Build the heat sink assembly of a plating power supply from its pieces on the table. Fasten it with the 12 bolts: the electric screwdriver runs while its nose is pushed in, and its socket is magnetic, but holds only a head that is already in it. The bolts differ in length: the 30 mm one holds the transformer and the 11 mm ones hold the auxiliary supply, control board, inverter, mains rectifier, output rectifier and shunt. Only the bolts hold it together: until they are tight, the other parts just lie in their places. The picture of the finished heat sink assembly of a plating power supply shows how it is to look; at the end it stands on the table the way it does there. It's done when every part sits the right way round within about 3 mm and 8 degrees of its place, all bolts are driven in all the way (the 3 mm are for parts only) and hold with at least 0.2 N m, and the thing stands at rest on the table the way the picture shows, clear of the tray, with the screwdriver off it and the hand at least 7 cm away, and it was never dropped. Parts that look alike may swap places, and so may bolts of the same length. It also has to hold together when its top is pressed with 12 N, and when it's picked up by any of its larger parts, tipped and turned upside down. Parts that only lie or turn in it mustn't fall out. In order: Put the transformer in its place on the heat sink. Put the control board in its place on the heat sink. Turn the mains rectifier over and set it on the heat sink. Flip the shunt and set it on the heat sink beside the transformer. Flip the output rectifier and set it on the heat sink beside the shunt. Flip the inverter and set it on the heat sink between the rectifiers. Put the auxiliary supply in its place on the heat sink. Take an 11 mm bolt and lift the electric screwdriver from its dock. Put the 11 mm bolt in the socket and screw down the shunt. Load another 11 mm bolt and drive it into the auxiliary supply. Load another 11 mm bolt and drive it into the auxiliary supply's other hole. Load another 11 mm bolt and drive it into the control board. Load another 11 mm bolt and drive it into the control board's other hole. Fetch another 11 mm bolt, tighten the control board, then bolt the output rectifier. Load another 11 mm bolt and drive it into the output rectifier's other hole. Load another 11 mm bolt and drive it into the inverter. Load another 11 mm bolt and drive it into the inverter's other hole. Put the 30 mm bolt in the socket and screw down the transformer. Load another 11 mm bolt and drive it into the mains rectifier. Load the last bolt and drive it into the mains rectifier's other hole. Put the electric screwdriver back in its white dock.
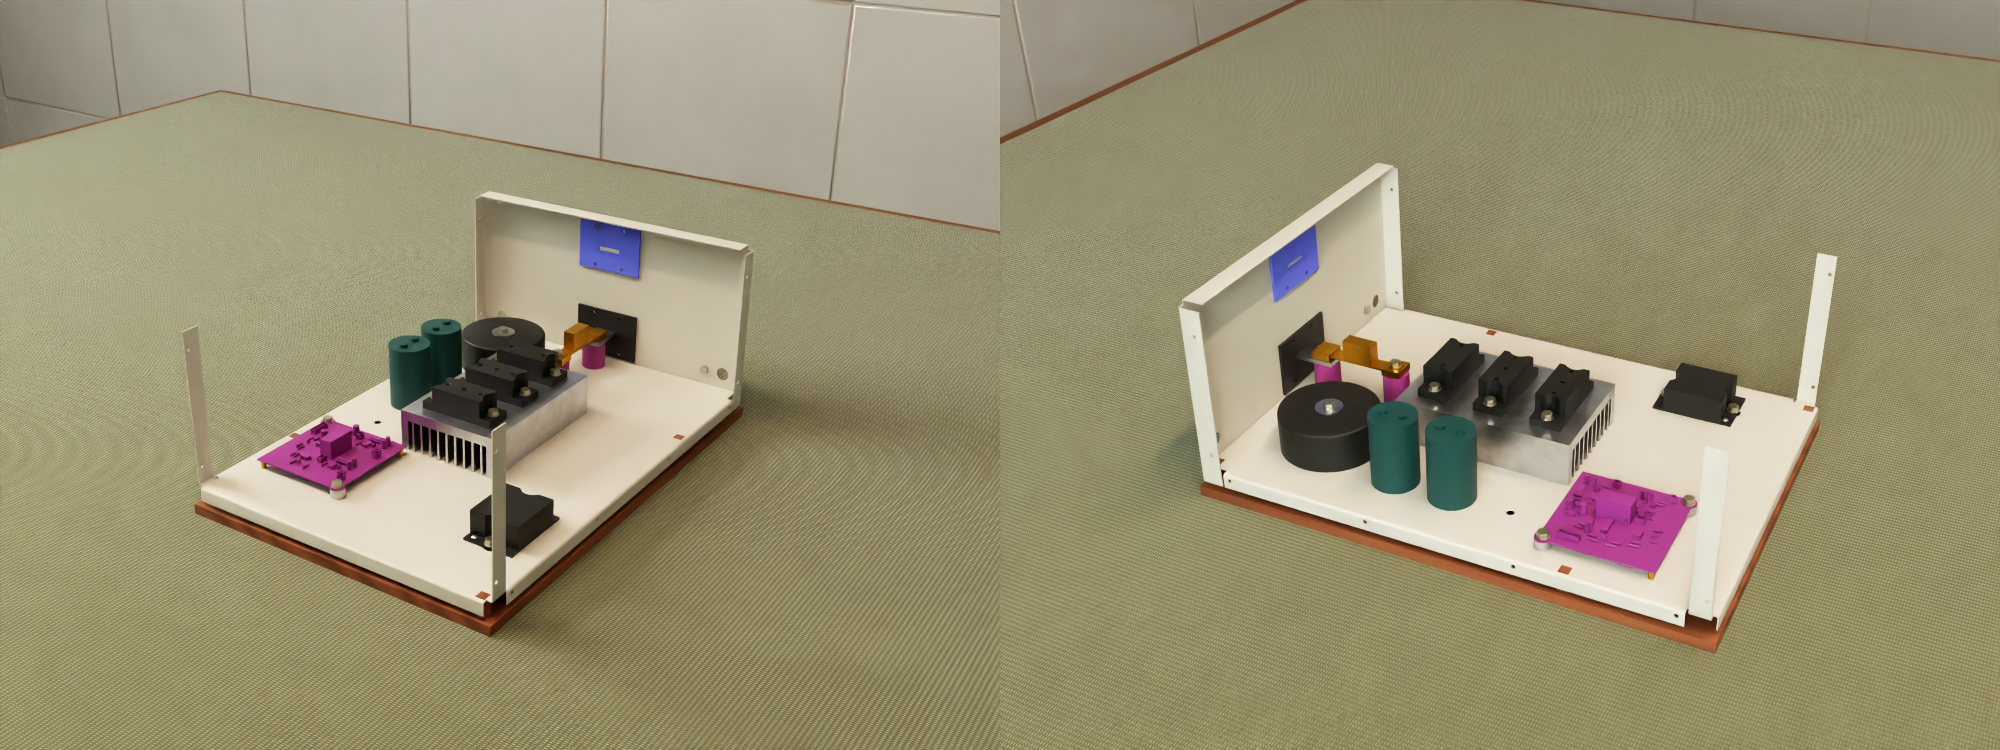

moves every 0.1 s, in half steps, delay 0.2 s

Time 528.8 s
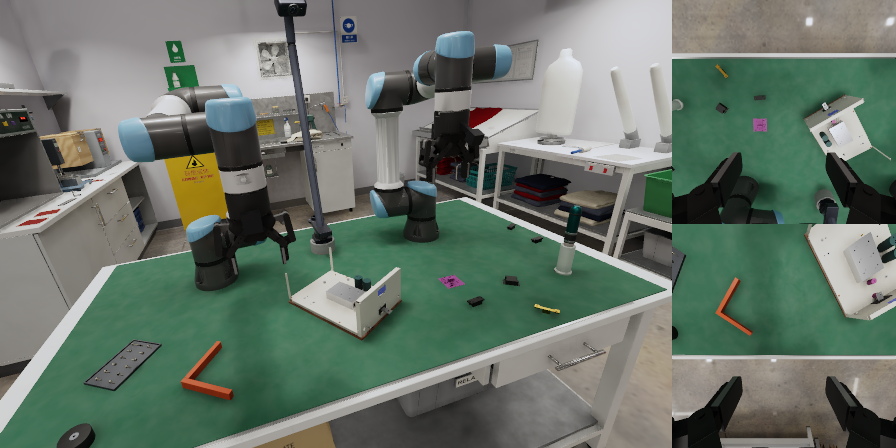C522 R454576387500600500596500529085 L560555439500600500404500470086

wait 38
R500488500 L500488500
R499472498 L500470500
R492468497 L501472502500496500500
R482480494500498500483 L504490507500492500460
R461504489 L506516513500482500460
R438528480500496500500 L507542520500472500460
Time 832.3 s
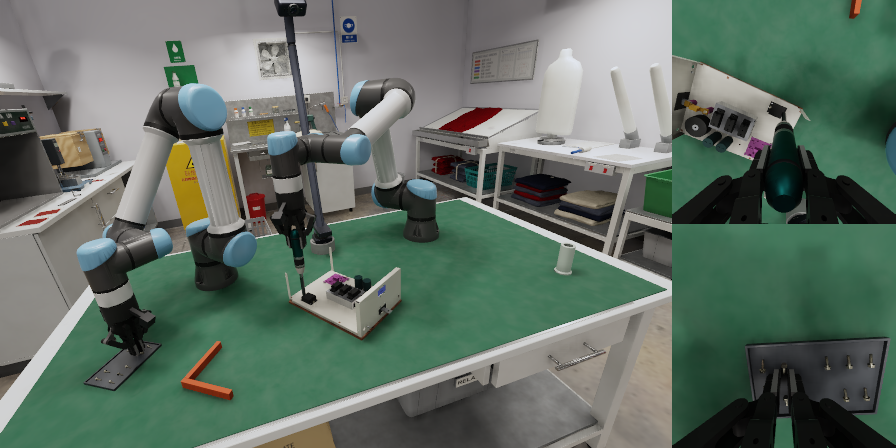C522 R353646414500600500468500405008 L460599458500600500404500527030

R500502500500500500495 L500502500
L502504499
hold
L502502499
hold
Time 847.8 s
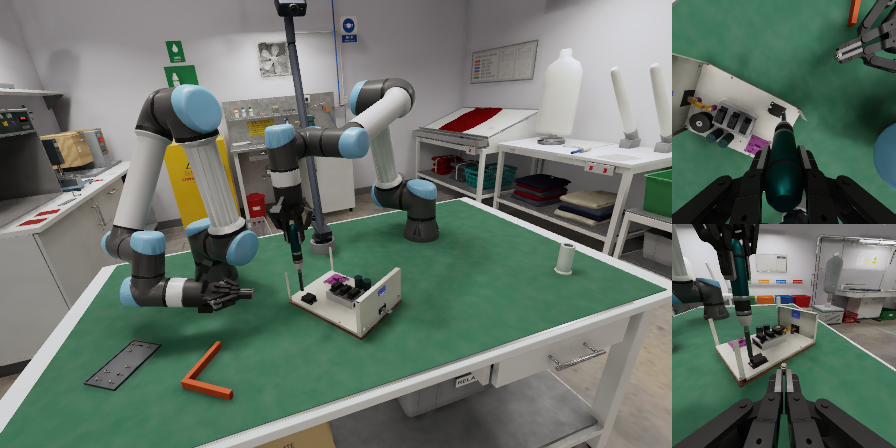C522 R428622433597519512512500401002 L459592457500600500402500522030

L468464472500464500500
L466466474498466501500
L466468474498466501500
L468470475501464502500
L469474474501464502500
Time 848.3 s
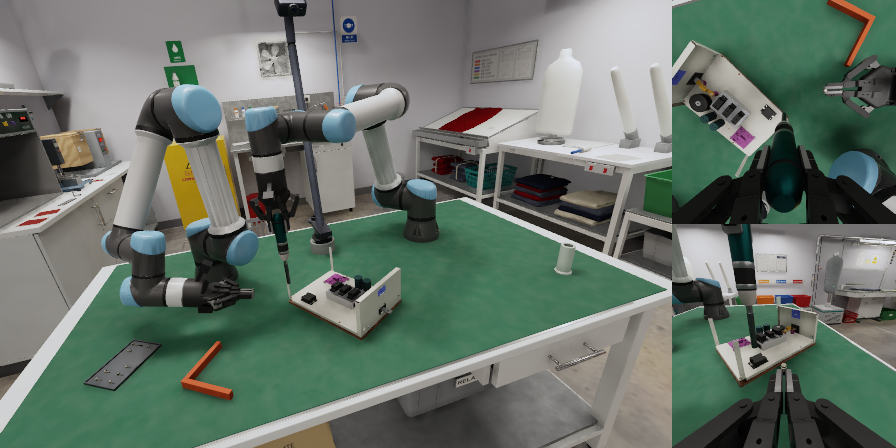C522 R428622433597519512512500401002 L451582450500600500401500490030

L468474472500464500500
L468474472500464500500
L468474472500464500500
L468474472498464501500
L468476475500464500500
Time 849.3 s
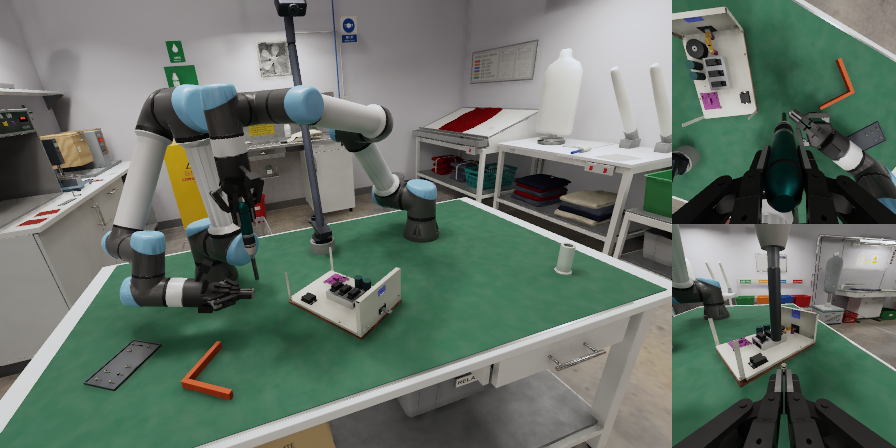C522 R428622433597519512512500401002 L433568435500600500429500430030

L495510497
L499510498
L500506500
hold
hold
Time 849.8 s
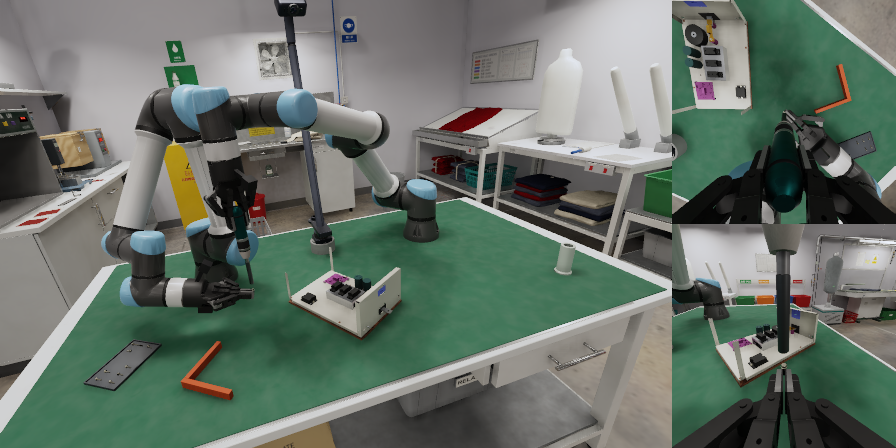C522 R428622433597519512512500401002 L431570433501600500436500423030

hold
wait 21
L500504500
L499512498
L500514500
R500498500 L501510502
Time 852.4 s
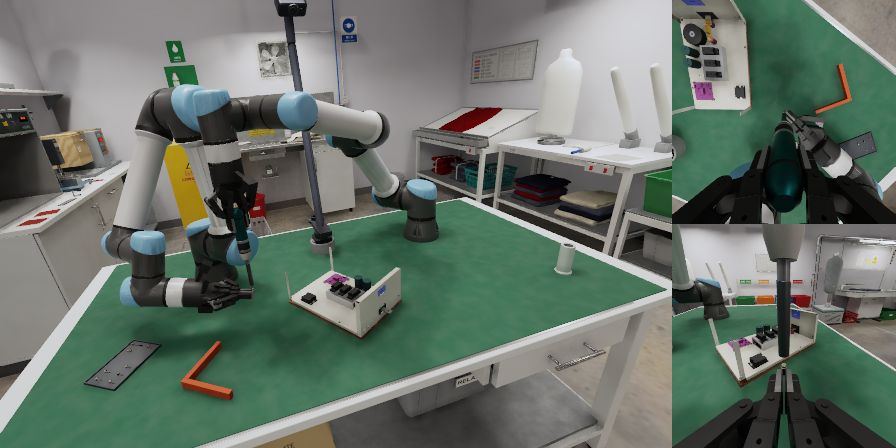C522 R428622433597519512512500401002 L431571433501600500436500423030

L500504500
L499502498
hold
L500502500
hold
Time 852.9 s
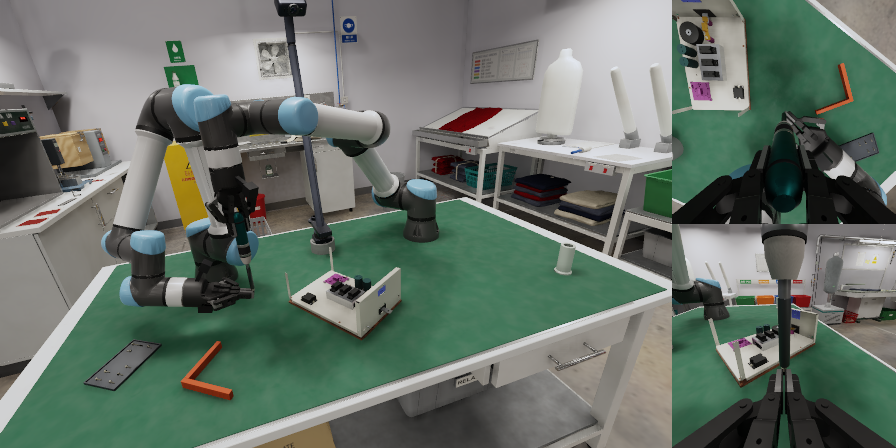C522 R428621433597519512512500401002 L430574433500600500436500423030

R500500500
L500502500
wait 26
L501498502
L501498502500506500500
L500498500500516500500
L500500500500524500500
L500500500500528500500
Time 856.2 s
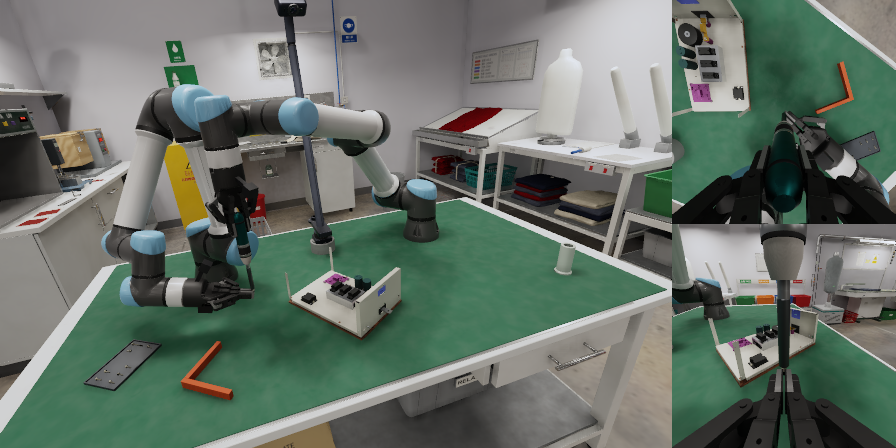C522 R428621433597519512512500401002 L431574433500600500433500426030

L501500502500528500500
L500500500500528500500
L500498500500522500500
L499496498500512500500
L500496500500508500500
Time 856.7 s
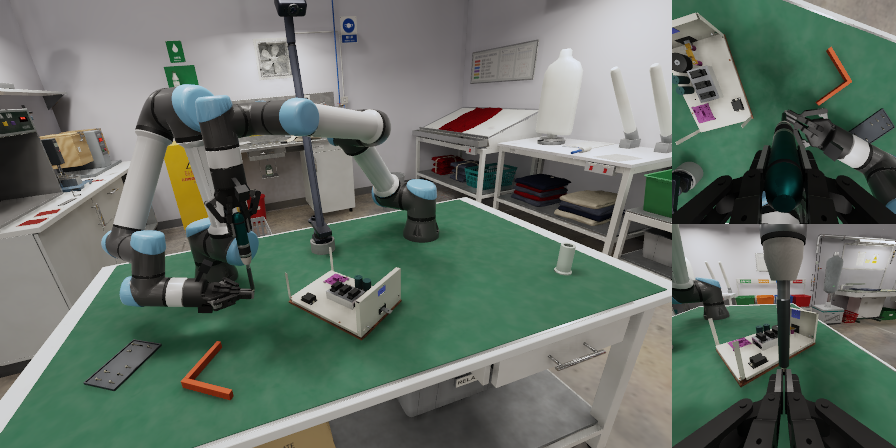C522 R428622433597519512512500401002 L431574433500600500416500445030

L500500500500516500500
L501500502500526500500
L500500500500528500500
L500498500500528500500
L499496498500528500500
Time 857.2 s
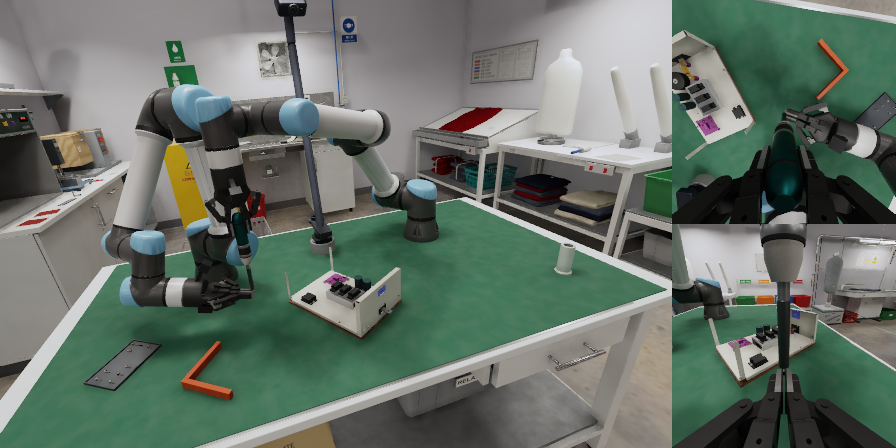C522 R428621433597519512512500401002 L431574433500600499408500460030

L500496500500528500500
L500496500500528500500
L501496502500528500500
L500498500500528500500
L500498500500528500500
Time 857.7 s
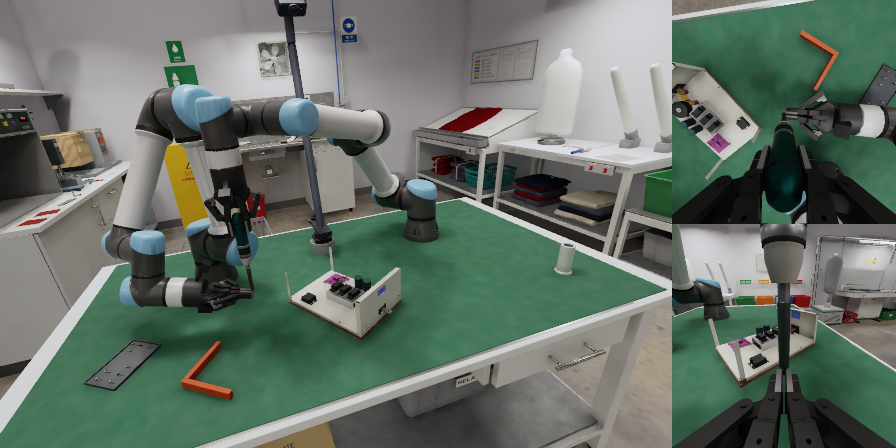C522 R428621433597519512512500401002 L431574433500600500401500486030

L500498500500528500500
L500496500500528500500
L500496500500528500500
L500496500500528500500
L498496501500528500500
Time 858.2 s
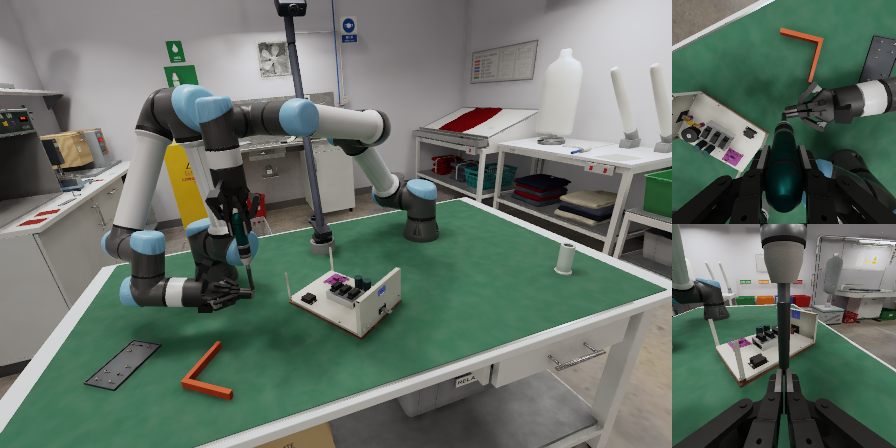C522 R428621433597519512512500401002 L431574433500600500401500513030

L500498500500528500500
L500498500500528500500
L502498499501522502500
hold
L498498501500500500500
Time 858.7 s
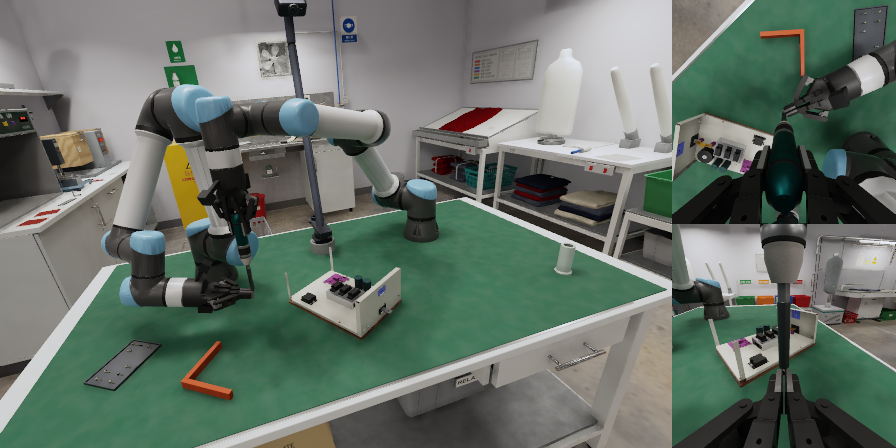C522 R428621433597519512512500401002 L431574433500600500408500538030

L498498501500492500500
L498498501500486500500
L500498500501482502500
L500500500500484500500
L500500500500484500500
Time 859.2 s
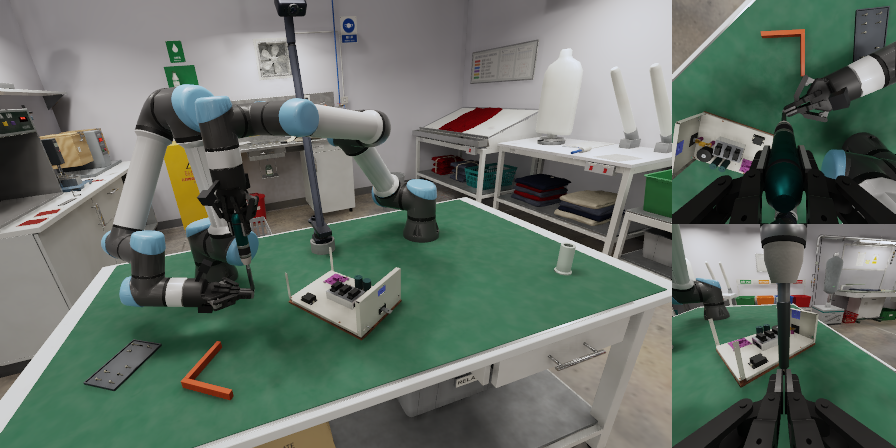C522 R428621433597519512512500401002 L430574433500600500406500533030

L500500500500488500500
L500498500501500502500
L500498500501508502500
hold
hold
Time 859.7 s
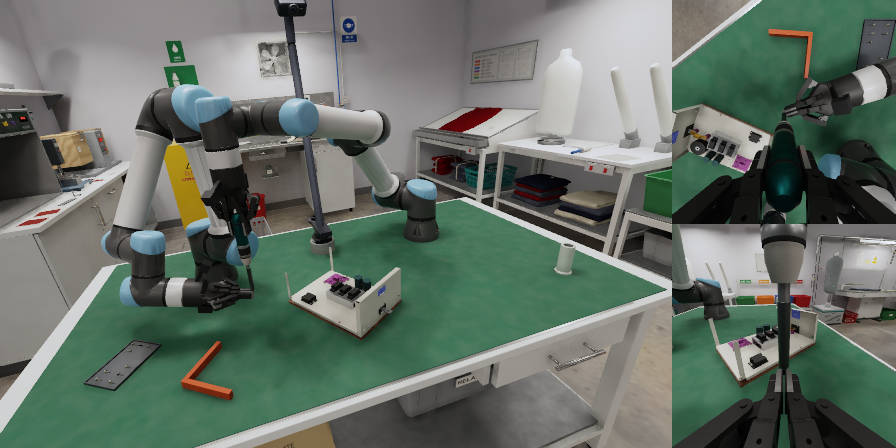C522 R428621433597519512512500401002 L431575433500600500403500526030

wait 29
R500500500500500500511
hold
hold
hold
hold
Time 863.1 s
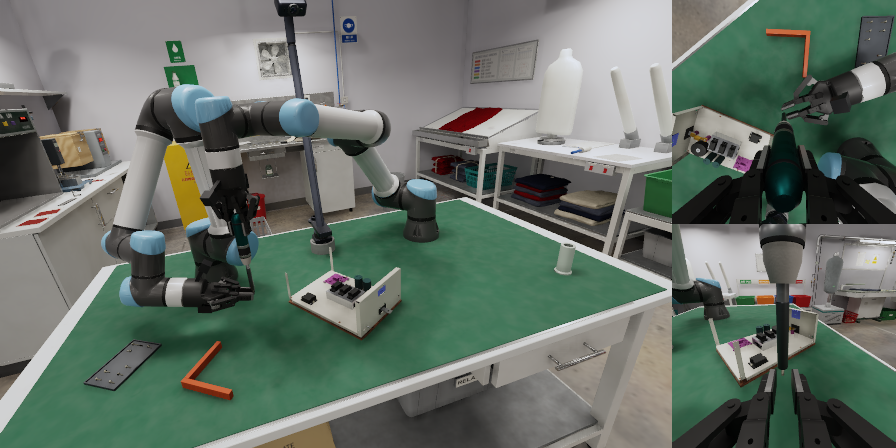C522 R428621433597519512512500401017 L430575433500600500404500528030

hold
hold
hold
R492500499 L500494500
R470498497 L500482500
R454496493494498500500 L501472502
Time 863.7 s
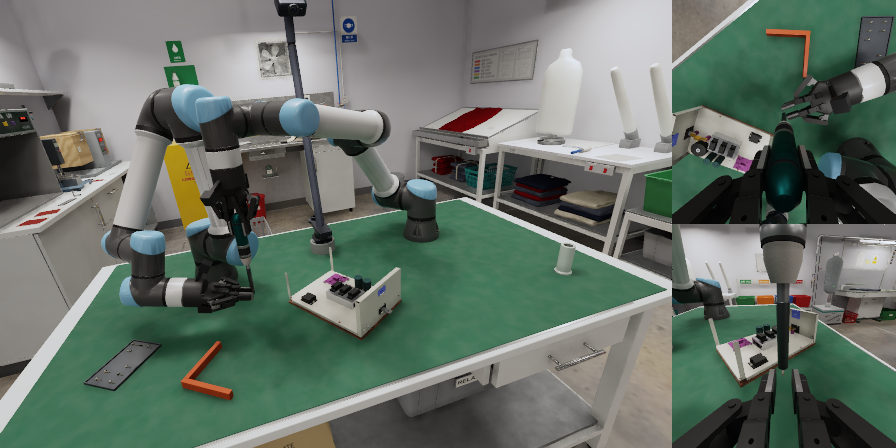C522 R428621433597519512512500401017 L431575433500600500404500528030

R450498488484496503500 L507470505
R451500487477494507500 L512474508
R456502486469492511500 L522478516
R460504484465492512492 L534486524
R466506485464490510500 L546492532
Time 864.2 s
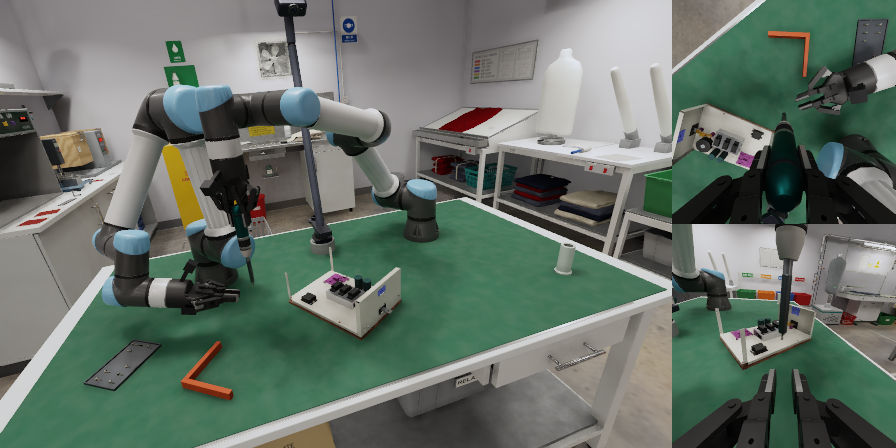C522 R417621431597523512515490402017 L432569434500600500404500528030

R470506487465490509500 L554502538
R471504485467488510500 L557506541
R473504487467488510500 L557510541
R473504487465488512500 L557512541
R473504487466486513500 L557512541
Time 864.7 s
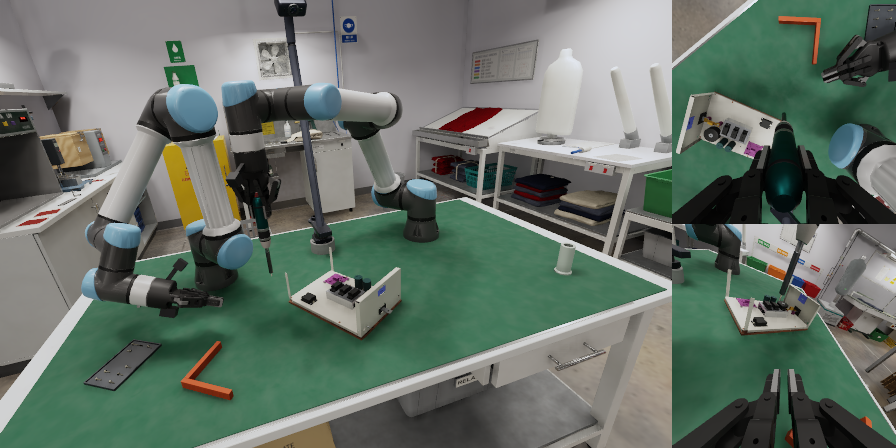C522 R407622427593535511525461411008 L444568443499600500404499528030

R474506485468484512500 L557512541
R475506487468484512500 L557514541
R474506488468484512500 L557514541
R475504487468484512500 L558514542
R475504487469482511500 L558514539
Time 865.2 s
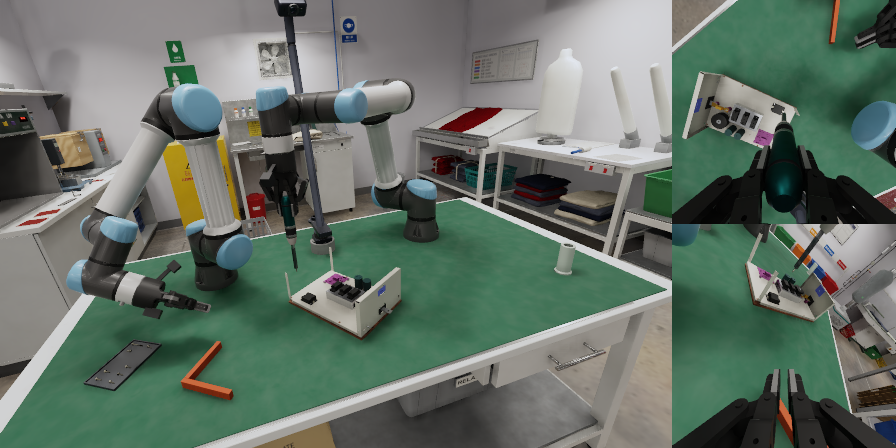C522 R400624423587548510541439432008 L460572454499600500404499528030

R475506487471482512500 L558514539
R475506487471482512500 L557514541
R475504487469480513500 L557514541
R475504487469478513500 L557516541
R475506487472478514500 L555518539
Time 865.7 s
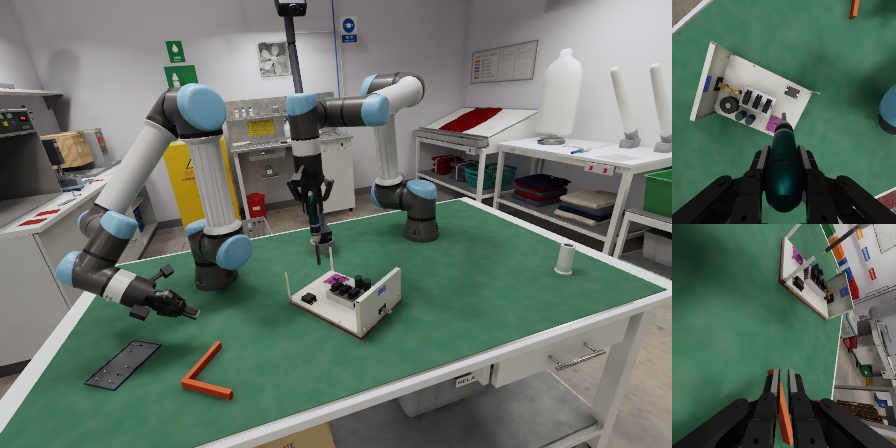C522 R393625420580560508557429460008 L476577465499600500404499528030

R477506488474478512500 L555522539
R477504488474478512500 L550526536
R475504487474478512500 L539528530
R475506487475476514500 L528530520
R477506488475474514500 L515530511
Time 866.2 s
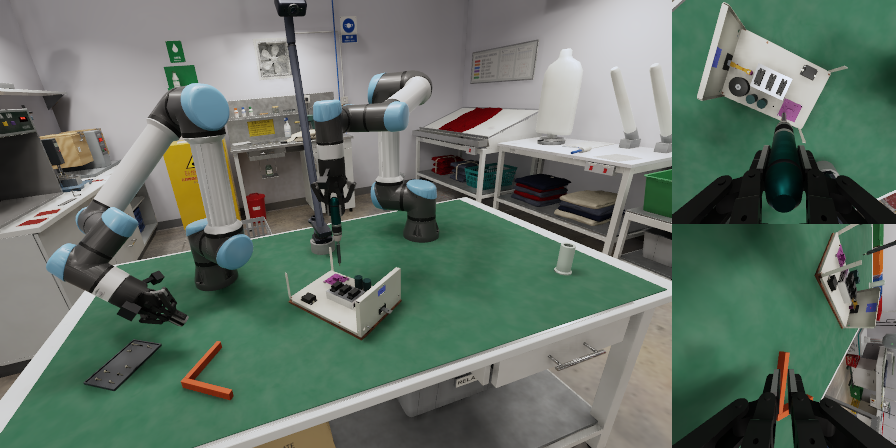C522 R386627416571570506571430493008 L491583476499600500404499528030

R475504487475474514500 L505530503
R475504487476476513500 L503528500
R475504487478474514500 L500524500
R475506487478472514500 L500518500
R475506487478472514500 L500512500
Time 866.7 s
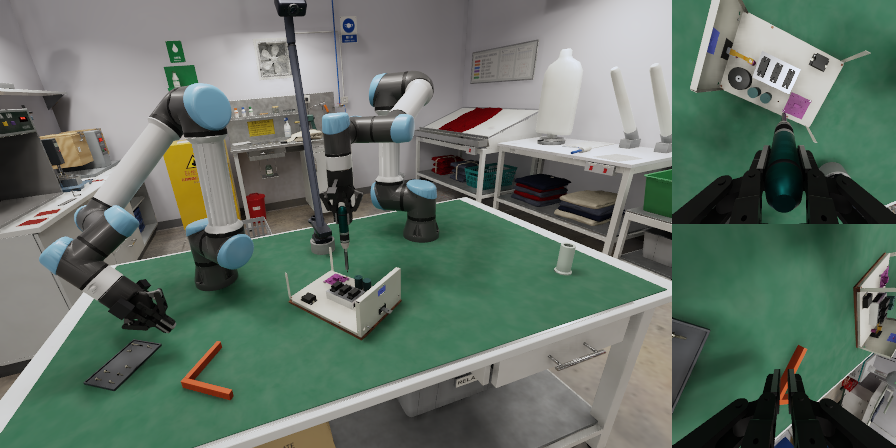C522 R379628413561580504576441526008 L495592479500600500404500528030

R475506487481474514500 L500508500
R475504487481472514500 L500504500
R475506487481470514500 L500502500
R475506487481472514500
R475506487482470516500
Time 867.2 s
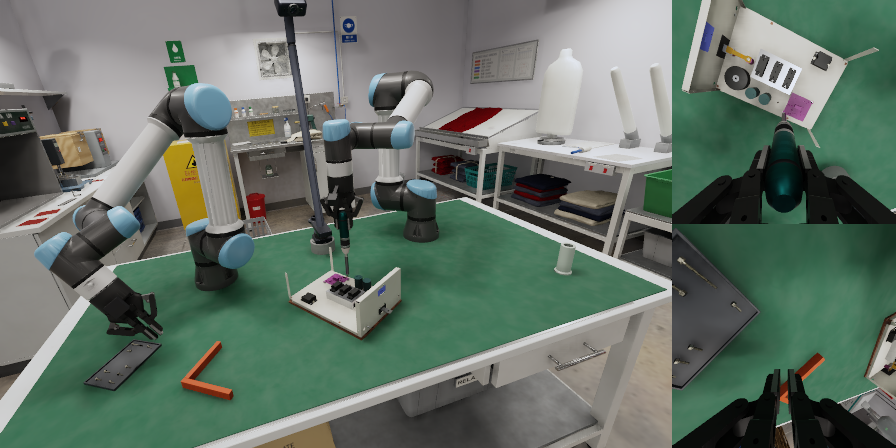C522 R372630409549587502571459557008 L495596479500600500404500528030

R477506488483470514500
R477508488485470513500
R474510488485470516500
R475510487486470517500
R475512487488468516500
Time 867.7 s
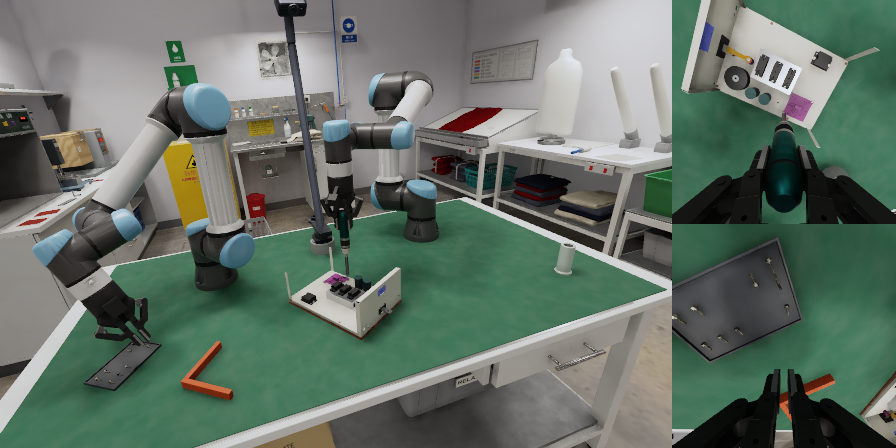C522 R365632406537593500555478581008 L495596479500600500404500528030

R475514487488468516500
R475516487489470515500
R478520490491472514500
R485524492492478509500
R490528495495488507500
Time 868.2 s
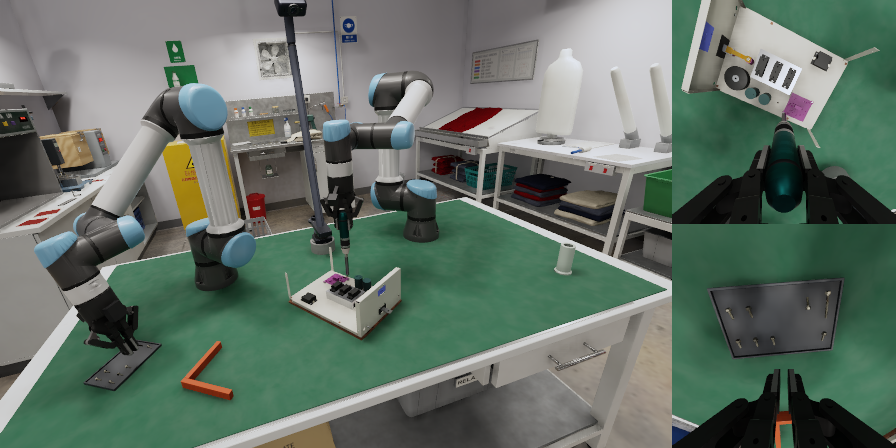C522 R358635402523597497530495595008 L495596479500600500404500528030

R496528498
R500522500
R500514500
R500506500
hold
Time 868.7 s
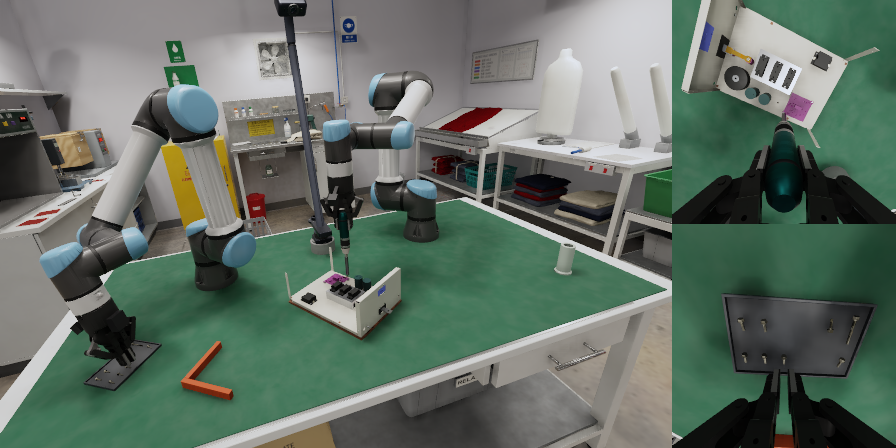C522 R356642401519598496520500598008 L495596479500600500404500528030

R500500500
hold
hold
hold
hold
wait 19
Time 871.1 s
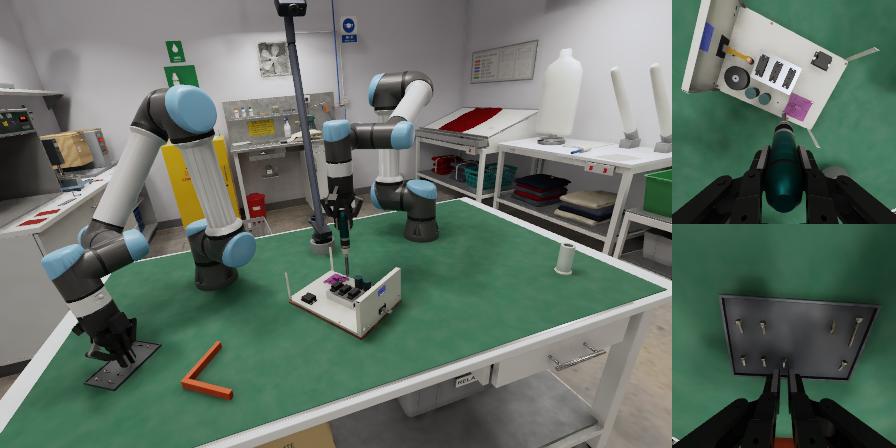C522 R356643401519598496520500598008 L495596479500600500404500528030

hold
hold
hold
hold
hold
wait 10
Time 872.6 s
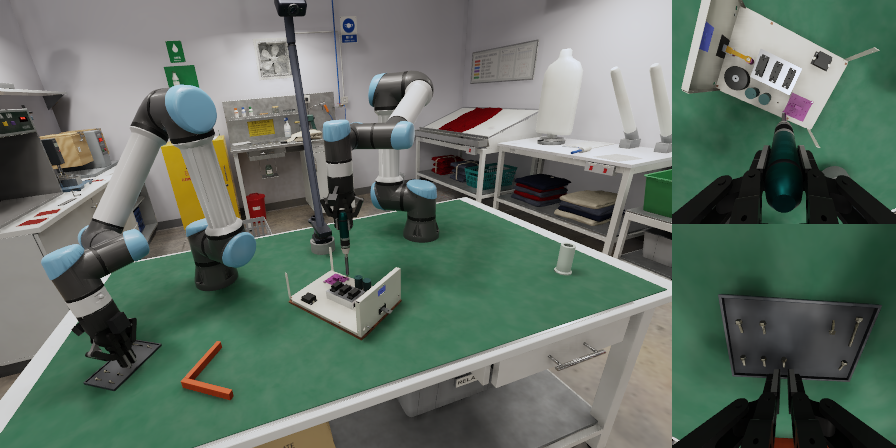C522 R356643401519598496520500598008 L495596479500600500404500528030

hold
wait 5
R500504500500498500500 L500500500
R500512500 L500502500
R500514500500498500500 L500504500
R500510500 L500506500
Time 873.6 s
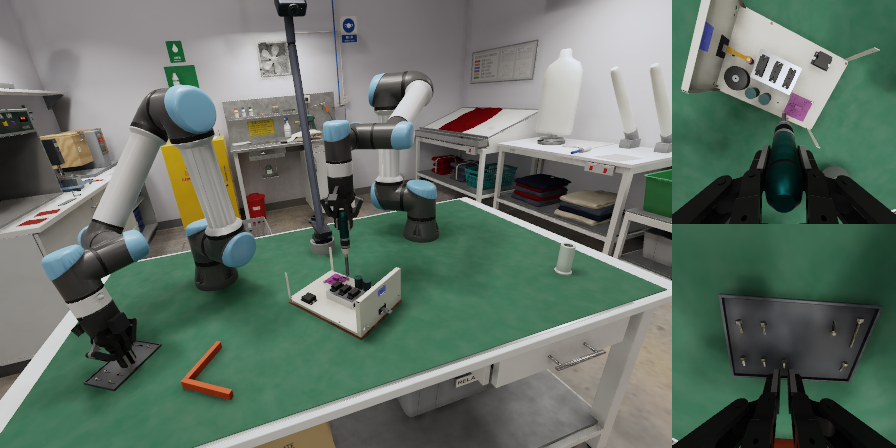C522 R356643401519598496519500598008 L495596479500600500404500528030

R500504500 L500504500
R500504500 L500504500
hold
R500502500500500500492 L500504500
L500504500
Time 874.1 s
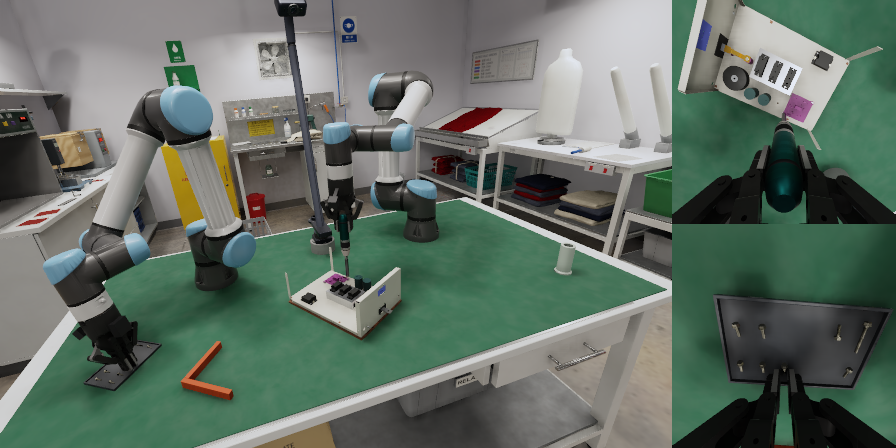C522 R356645401519598496519500598008 L495598478500600500404500528030

hold
L502502499
hold
L502500499
L503500500
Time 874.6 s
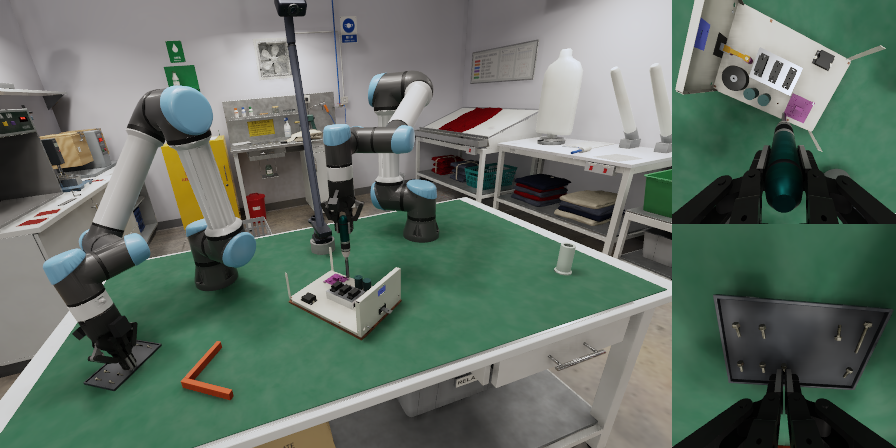C522 R356645401519598496519500598002 L495599478500600500404500528030

R501496502 L503498503
R501488502 L498498504
R500482500 L496500501499500498500
R499480498 L496500498
R499486498 L499498496
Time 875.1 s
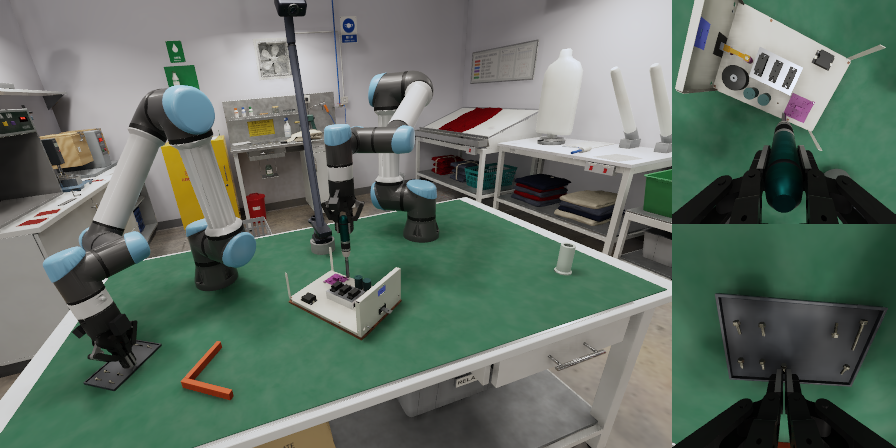C522 R356644401519598496519500598002 L495599479500600500404500527030

R500494500 L502498496
R500498500 L503500497
L501500502
hold
hold
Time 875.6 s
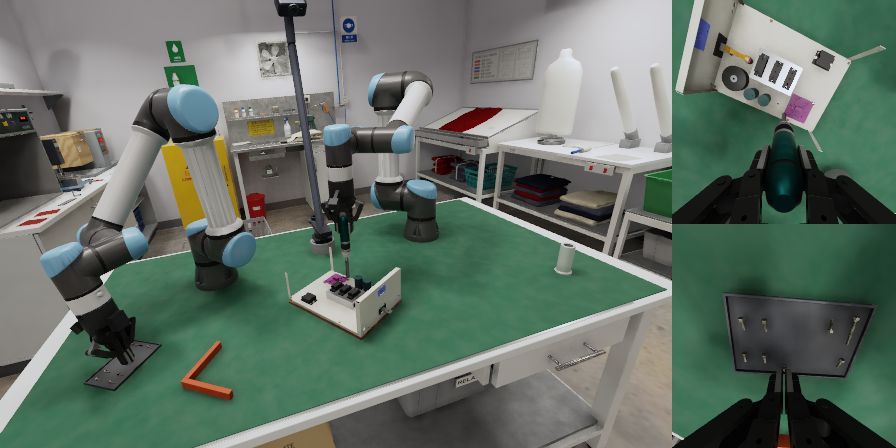C522 R356641401519598496519500598002 L495599478500600500404499528030

L500500500
hold
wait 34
R501490502502502499500 L500502500
R505474503503506497500 L500506500
R512466505506514495500 L500508500
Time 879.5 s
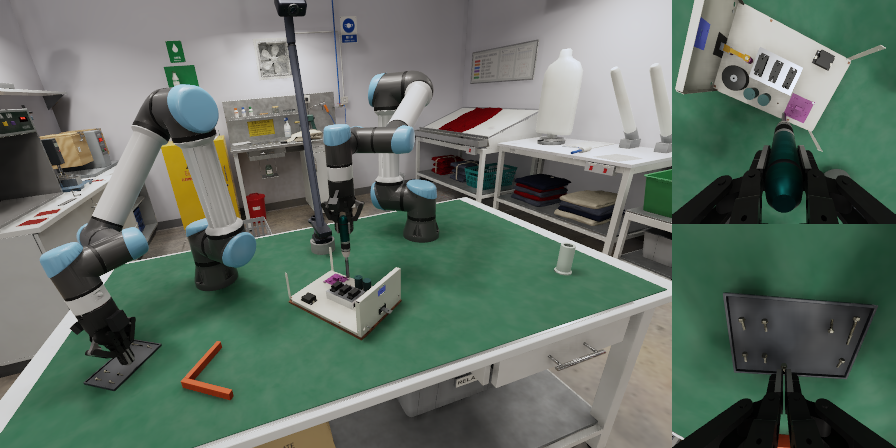C522 R356641401519598496519500598002 L495599479500600500404500528030

R523470509511522491500 L500508500
R529474512515528490500
R529478512516530488500 L500506500
R530484513518532487500
R530488513519532489500
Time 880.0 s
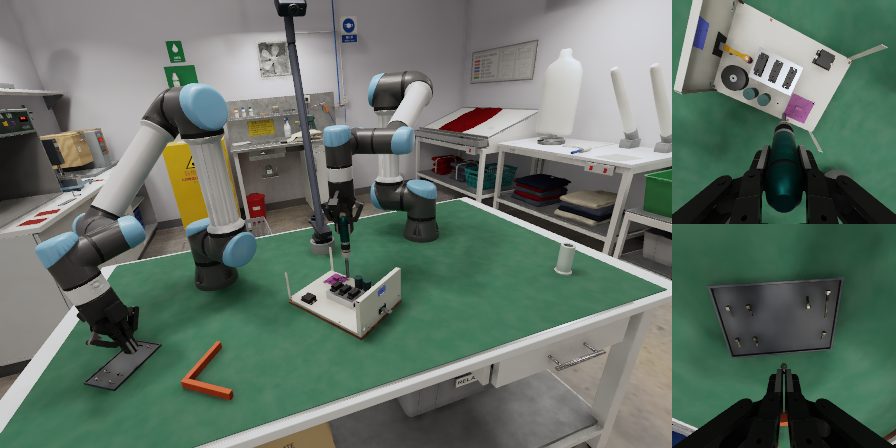C522 R360634403524597500534492594002 L495599479500600500404500528030

R530488513519530489500
R530488513519530489500
R532490512521530490500
R532492512521530490500
R530494513521530490500
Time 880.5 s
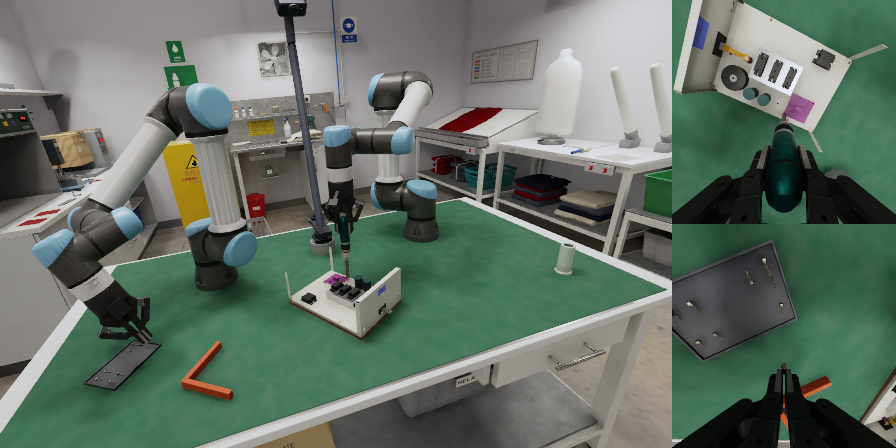C522 R369630406535593507558472576002 L495600479500600500404500528030

R529492512522530492500
R529492512525528492500
R530492513525528492500
R530494513525528492500
R530494513523528493500
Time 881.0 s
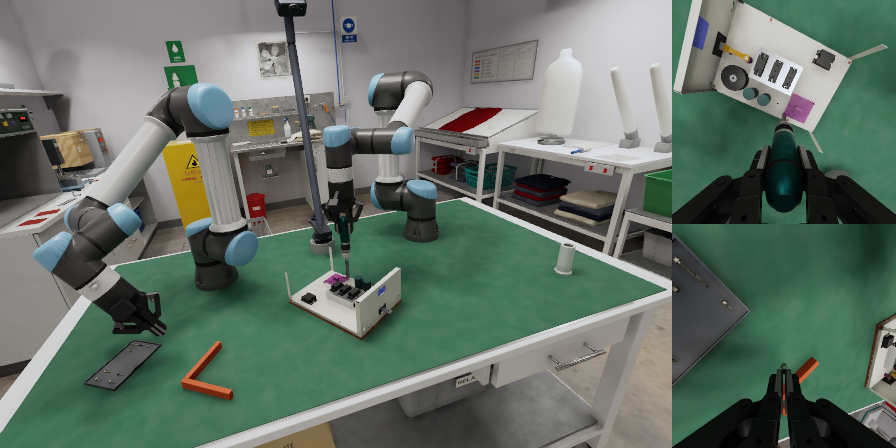C522 R377628410545588515574454550002 L495600479500600500404500527030

R530494513526526493500
R532492512526526493500
R530492513527526495500
R529492512526526496500
R529494512527526495500
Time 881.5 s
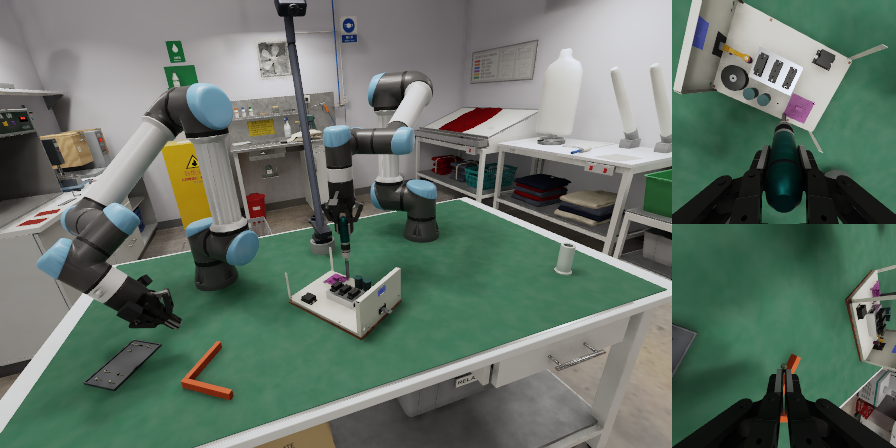C522 R386626414555581522579442517002 L495600479500600500404500528030

R529494512529524496500
R529492512529524496500
R530492513529524496500
R530494513529522496500
R530494513530520498500
